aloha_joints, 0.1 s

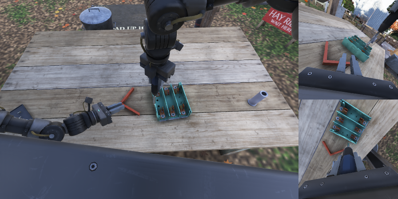R joints 110 -3 -104 103 -71 15 50, 434 23 271, 0 0 -100, -55 -84 0, 33. L joints 41 59 -114 120 40 -6 -124, 402 185 99, 64 -71 -28, -66 -70 26, 14. Torso joints 775. Base. Head 7 60. Camera 116 9 694, 49 6 -87, 12 -99 0
[0.722, 1.029, -1.996, 2.089, 0.706, -0.109, -2.164, 0.13, 1.914, -0.057, -1.818, 1.799, -1.234, 0.268, 0.867, 0.30, 0.775, 0.000, 0.000, 0.000, 0.122, 1.049]

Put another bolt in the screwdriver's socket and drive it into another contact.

[0.781, 1.176, -2.000, 2.132, 0.547, -0.121, -1.766, 0.12, 1.894, 0.037, -1.821, 1.941, -1.236, 0.217, 0.906, 0.00, 0.775, 0.000, 0.000, 0.000, 0.122, 1.049]
